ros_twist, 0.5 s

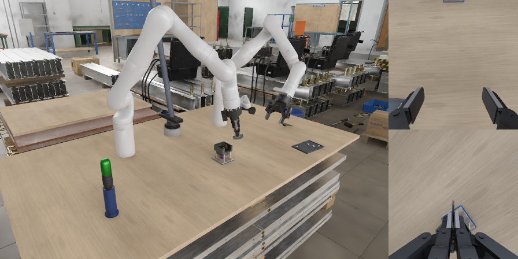R 453 45 151, 0 31 -95, 77 -61 -20, 2. L 419 384 123, -1 -56 -83, -100 4 -2, 84. Camera 1218 -855 645, -71 59 -38, 64 77 1

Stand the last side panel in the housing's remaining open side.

right_twist: {linear: {x: -0.019, y: -0.052, z: -0.008}, angular: {x: -0.40, y: -0.16, z: 0.85}}
right_gripper: {position: 0.000}
left_twist: {linear: {x: -0.066, y: 0.226, z: -0.044}, angular: {x: 0.28, y: 0.00, z: -0.05}}
left_gripper: {position: 0.084}
